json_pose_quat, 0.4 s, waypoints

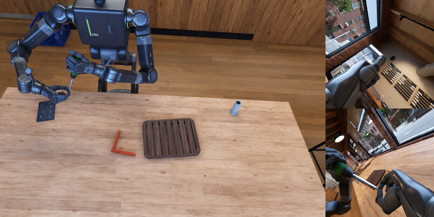R 441 -114 983, -45 86 -24, 89 46 0, 0, tips 17 41 106, 19 53 108, 7 45 63, -10 43 56, -22 42 51. L 374 -90 1180, -51 -80 29, -83 39 -39, 0, tips 66 -94 79, 22 -42 76, 5 -40 75, -11 -37 73, -29 -47 77. Base. Camera 1212 330 1881, -61 3 -79, -2 100 6
{"right": {"position": [0.441, -0.114, 0.983], "rotation": [0.527, -0.409, -0.674, -0.318], "gripper": 0.000, "thumb": [0.017, 0.041, 0.106], "index": [0.019, 0.053, 0.108], "middle": [0.007, 0.045, 0.063], "ring": [-0.010, 0.043, 0.056], "little": [-0.022, 0.042, 0.051]}, "left": {"position": [0.374, -0.090, 1.180], "rotation": [0.608, 0.169, -0.569, 0.527], "gripper": 0.000, "thumb": [0.066, -0.094, 0.079], "index": [0.022, -0.042, 0.076], "middle": [0.005, -0.040, 0.075], "ring": [-0.011, -0.037, 0.073], "little": [-0.029, -0.047, 0.077]}, "base": [0.000, 0.000, 0.000]}

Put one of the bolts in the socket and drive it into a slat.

{"right": {"position": [0.440, -0.114, 0.987], "rotation": [0.526, -0.409, -0.674, -0.320], "thumb": [0.017, 0.046, 0.104], "index": [0.020, 0.047, 0.104], "little": [-0.021, 0.042, 0.051]}, "left": {"rotation": [0.607, 0.168, -0.571, 0.527], "thumb": [0.064, -0.095, 0.079], "index": [0.022, -0.042, 0.071], "middle": [0.005, -0.041, 0.071], "ring": [-0.011, -0.038, 0.070], "little": [-0.029, -0.046, 0.076]}}
